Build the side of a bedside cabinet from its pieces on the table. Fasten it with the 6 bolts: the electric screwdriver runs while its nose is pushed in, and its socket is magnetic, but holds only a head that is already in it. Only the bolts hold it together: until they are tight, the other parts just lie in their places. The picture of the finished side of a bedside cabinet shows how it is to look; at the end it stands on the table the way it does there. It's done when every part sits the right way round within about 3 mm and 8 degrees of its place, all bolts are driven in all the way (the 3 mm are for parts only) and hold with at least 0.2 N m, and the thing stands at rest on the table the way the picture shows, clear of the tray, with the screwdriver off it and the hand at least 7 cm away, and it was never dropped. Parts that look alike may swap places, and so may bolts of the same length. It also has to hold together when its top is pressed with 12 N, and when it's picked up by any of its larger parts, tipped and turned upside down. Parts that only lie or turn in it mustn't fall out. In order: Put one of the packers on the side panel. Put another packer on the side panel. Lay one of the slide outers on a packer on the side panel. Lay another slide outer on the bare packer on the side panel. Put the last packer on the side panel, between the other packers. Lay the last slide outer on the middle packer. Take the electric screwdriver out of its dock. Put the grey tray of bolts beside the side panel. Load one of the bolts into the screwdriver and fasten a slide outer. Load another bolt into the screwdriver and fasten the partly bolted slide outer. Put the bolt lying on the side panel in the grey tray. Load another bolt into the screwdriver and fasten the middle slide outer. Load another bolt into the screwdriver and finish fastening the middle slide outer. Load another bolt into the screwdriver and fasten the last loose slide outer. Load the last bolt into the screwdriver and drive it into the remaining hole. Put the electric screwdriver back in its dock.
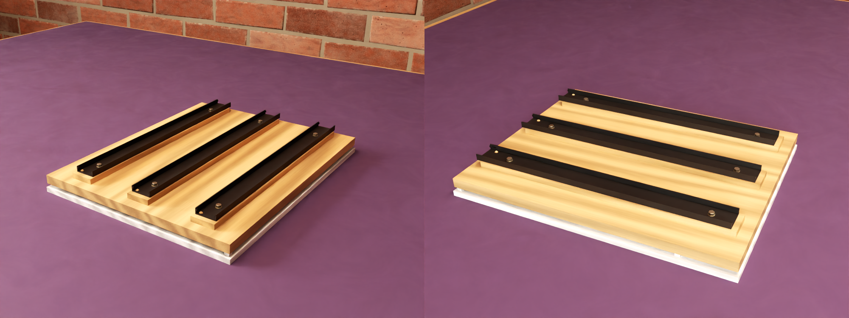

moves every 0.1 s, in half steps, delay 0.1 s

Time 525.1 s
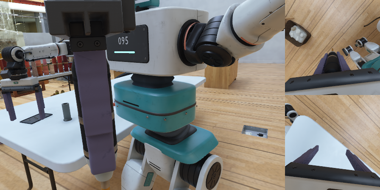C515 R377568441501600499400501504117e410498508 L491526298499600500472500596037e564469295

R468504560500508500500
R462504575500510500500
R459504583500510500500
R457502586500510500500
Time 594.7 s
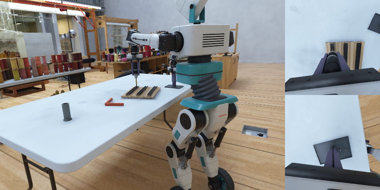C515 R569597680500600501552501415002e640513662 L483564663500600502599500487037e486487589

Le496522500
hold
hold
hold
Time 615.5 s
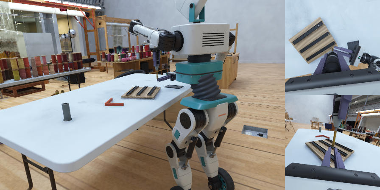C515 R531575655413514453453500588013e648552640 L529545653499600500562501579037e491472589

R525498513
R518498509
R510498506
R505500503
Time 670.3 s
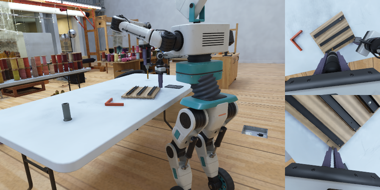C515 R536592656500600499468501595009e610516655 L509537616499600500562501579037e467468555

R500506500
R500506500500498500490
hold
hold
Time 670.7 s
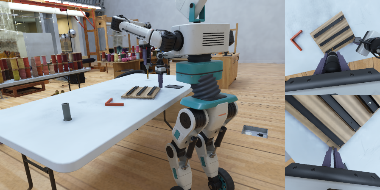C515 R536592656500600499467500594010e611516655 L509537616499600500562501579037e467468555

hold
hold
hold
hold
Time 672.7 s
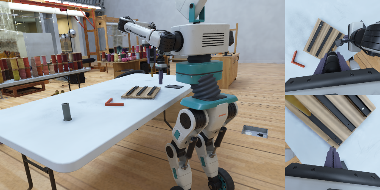C515 R536584657494600496467501594002e614514657 L519536634500600500594500535037e476468571

R498490499481496535500 L543500573503560499500
R498494496480494541500 L532508559503548499500
R497494498481494547500 L520516540500534500500
R497492501481494551500 L504520524501518503500
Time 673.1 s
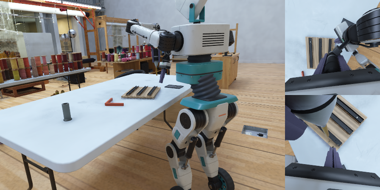C515 R536581656469593481463507593002e629519660 L528537648501600500600499493037e486471585

R502492504482496550500 L503518511502508501500
R503492502479496546500 L501512503
R502492501479496546500 L498506499
R502492504481496547500
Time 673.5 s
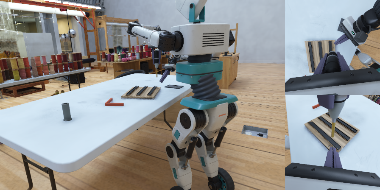C515 R536579657439572466457506590002e647529656 L528541651500600501599500487037e489474588

R504490505481496547500
R506488506481498547500
R505488503482498545500
R502490501484498542500
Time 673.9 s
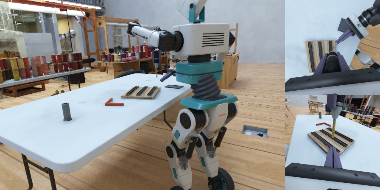C515 R537577658419540456454503589002e655541648 L528541651500600501599500487037e488474588

R497492498487498534500
R490492494490498524500
R479494488493500515500
R470496484
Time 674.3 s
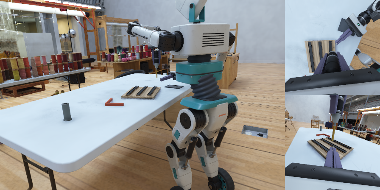C515 R535575657413516453452501588002e652549642 L528541651500600501599500487037e488474588

R470498484
R474498484
R481500489
R487500494
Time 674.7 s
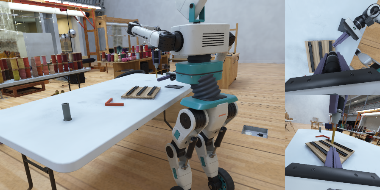C515 R529574654413515453453501588002e648551641 L528541651500600501599500487037e488474588

R493500496
hold
hold
hold
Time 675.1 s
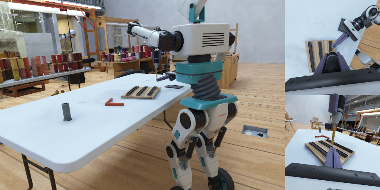C515 R528574653413515453453501588002e647551641 L528541651500600501599500487037e488474588

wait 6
L502498501
L502500504
L503502507
L503504507
L502504504
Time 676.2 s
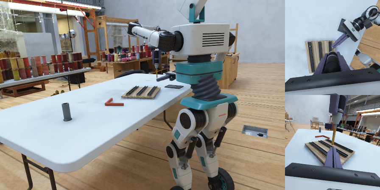C515 R528575653413515453453501588002e647551641 L528542652500600501599500487037e489475589

R500498500 L502502504
L501502503
L500502500
L498502499
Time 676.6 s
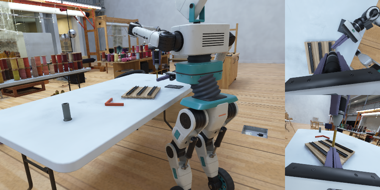C515 R528574653413515453453501588002e647551641 L528543652500600501599500487037e490475589

L498500499
R500498500501500503500 L499500497
hold
L504500498
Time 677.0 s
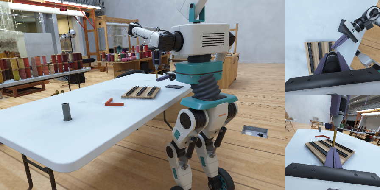C515 R528575653413515453453500588002e647551641 L528543652500600501599500487037e489475589

L504500500
L503500502
L500500504
L496502500
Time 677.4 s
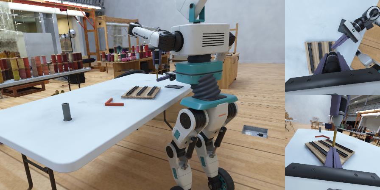C515 R528575653413515453453500588002e647551641 L529543652499600501599501487037e490475590

L495502497
L499500495
L501500494
L503502499
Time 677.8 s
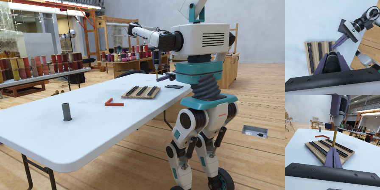C515 R528575653413515453453500588002e647551641 L528543652500600501599500487037e489475589

L502504501498488499500
L502504501498448499500e506492501
L500504500500414500500
R500494500499500502500 L501500498500402500500
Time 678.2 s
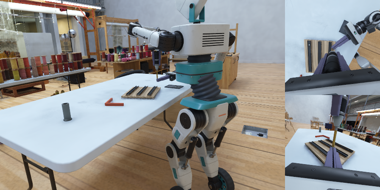C515 R528575653413515453453500588002e647552641 L528544652500600501600500505037e490474589

L501500498500402500500
L502502501500402500500
L502502501500418500500
L502502501500476500500
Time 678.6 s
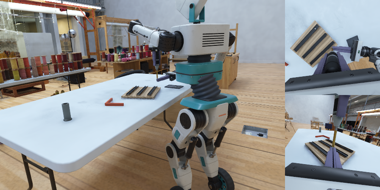C515 R528575653413515453452500588001e647552641 L529543652499600501569500572037e491472589

L500502500500516500500
L500502500500502500500
L500502500500486500500
L500502500500506500500
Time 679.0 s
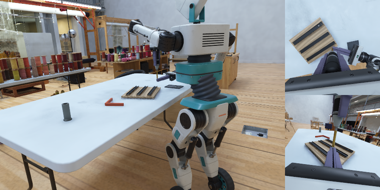C515 R528575653413515453452500588002e647551641 L529543652499600501561500579037e491471589

L500502500500524500500
L500502500501510498500
L500502500501492498500
hold
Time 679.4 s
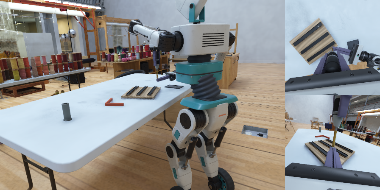C515 R528575653413515453453500588002e647552641 L529543652499600501565500576037e491472589

L502502501500498500500
hold
hold
hold
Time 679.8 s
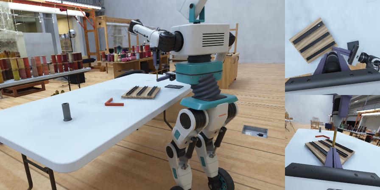C515 R528575653413515453452500588002e647552641 L530543652499600500561500579037e491471589

hold
L500502500500506500500
L500502500500538500500e498500499
L501502498501576498500
L501502498501596498500
L500502500498600499500
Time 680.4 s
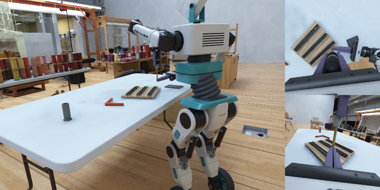C515 R528575653413515453452500588001e647551641 L529543652499600501581500559037e491472589

L500502500498602499500
L500500500500596500500
L500500500501544498500
R500498500 L500500500498488499500
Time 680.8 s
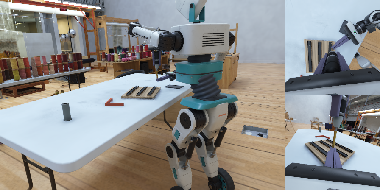C515 R528574653413515453452500588001e647551641 L528544652499600501599501488037e490475589

L500500500500490500500
L501500498500516500500
L501500498500504500500
L500500500500478500500
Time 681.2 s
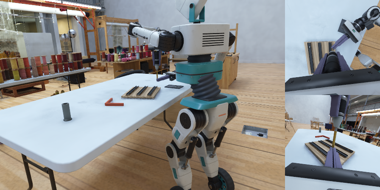C515 R528574653413514453452500588001e647551641 L528544652500600501599500485037e489475589

L500500500498484499500
L501500498498506499500
L501500498500512500500
hold
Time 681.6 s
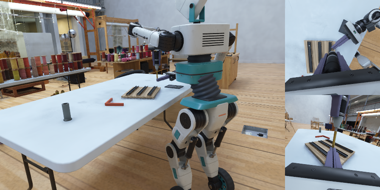C515 R528574653413514453452500588001e647551641 L528544652500600501600500492037e490475589

hold
hold
hold
hold
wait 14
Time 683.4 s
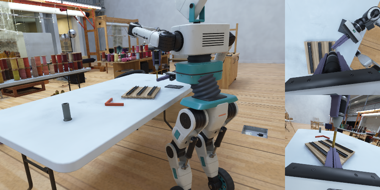C515 R528574653413514453452500588001e647551641 L528544652500600501599500489037e489475589

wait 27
R500500500500500500514
R500500500500500500511
hold
hold
hold
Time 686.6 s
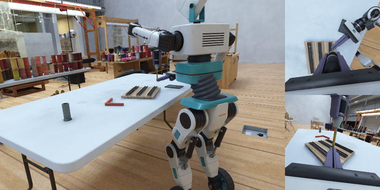C515 R528574653413514453452500588012e647551641 L528544652500600501599500489037e489476589

hold
hold
R503502502
R509500505
R516500508
